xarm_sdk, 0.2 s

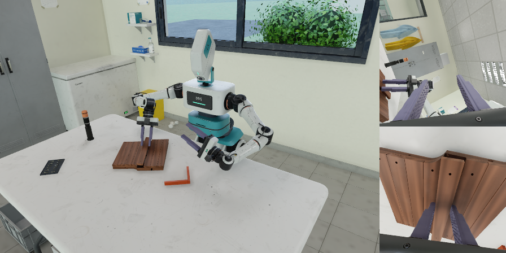R 504 -153 58, 46 22 -86, -60 79 -12, 35. L 522 198 254, 1 -92 40, -14 39 91, 66. Base. Camera 1458 993 875, -69 -57 -44, -62 78 -4
right.set_servo_cartesian([503.9, -153.2, 57.8, -172.0, 29.6, -138.5])
right.set_gripper_position(235)
left.set_servo_cartesian([521.8, 197.9, 254.2, 66.3, -6.9, 3.8])
left.set_gripper_position(441)
base.move(0.0, 0.0, 0.0)

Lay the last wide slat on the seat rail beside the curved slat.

right.set_servo_cartesian([503.4, -152.8, 50.6, -171.8, 29.5, -138.5])
right.set_gripper_position(134)
left.set_servo_cartesian([521.8, 197.9, 254.3, 66.3, -6.9, 3.8])
